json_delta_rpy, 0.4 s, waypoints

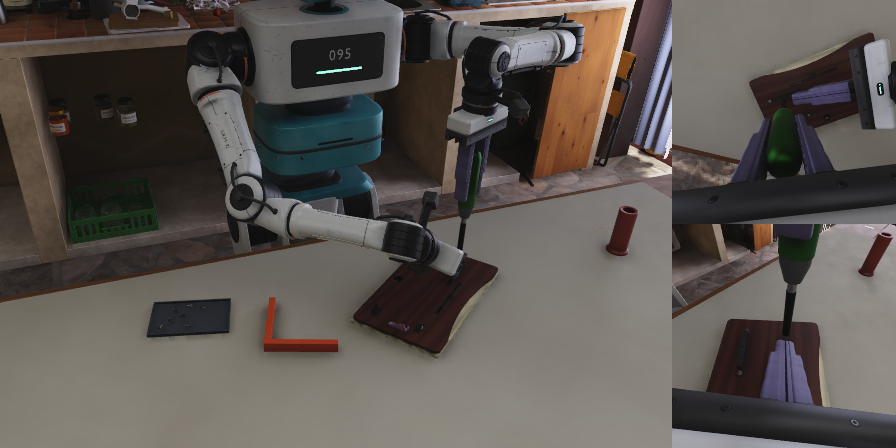R 432 122 68, -40 70 -59, 88 47 -5, 0. L 414 153 209, 0 0 -100, 34 -94 0, 32. Base. Camera 1269 -531 774, -77 37 -52, 42 91 2

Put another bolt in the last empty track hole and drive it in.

{"right": {"position": {"x": -14.6, "y": -74.8, "z": 8.7}, "rotation": {"roll": -17.1, "pitch": 13.5, "yaw": -20.8}, "grip": 0.07}, "left": {"position": {"x": 16.7, "y": -32.5, "z": 19.4}, "rotation": {"roll": -0.1, "pitch": -0.2, "yaw": 0.0}, "grip": 0.00}, "base": {"forward": 0.0, "left": 0.1, "turn_left": 0.0}}
